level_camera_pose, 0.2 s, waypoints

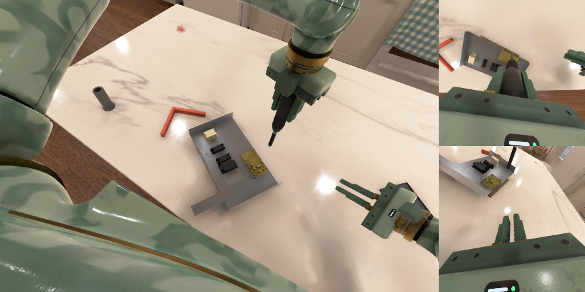R 313 486 183, -55 42 72, 45 -58 68, 9. L 144 341 308, -1 100 0, 64 0 -76, 35. Base. Head 28 58. Camera 599, 0 85 53, 100 0 0
R578621296445542572545442568009 L536585327499600500564500424035 B500500500 E500500

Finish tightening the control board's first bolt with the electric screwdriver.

R584622294447552567511425566010 L529591333498600500554501416025
